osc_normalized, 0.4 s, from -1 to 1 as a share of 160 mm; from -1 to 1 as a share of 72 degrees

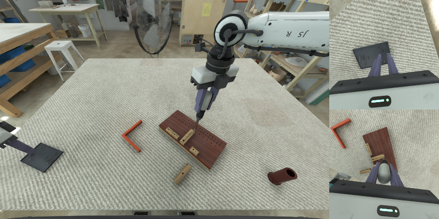R 460 -147 222, 0 1 -100, 34 -94 -1, 34. L 367 615 40, 0 0 -100, 40 92 0, 21. Base. Head 0 48. Camera 149 0 555, 67 0 -74, 0 -100 0

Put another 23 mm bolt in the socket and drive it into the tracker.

[0.002, 0.000, -0.029, 0.000, 0.000, 0.000, 0.99, 0.001, 0.000, -0.025, 0.000, 0.000, 0.000, 0.76, 0.000, 0.000, 0.000, 0.000, 0.000]
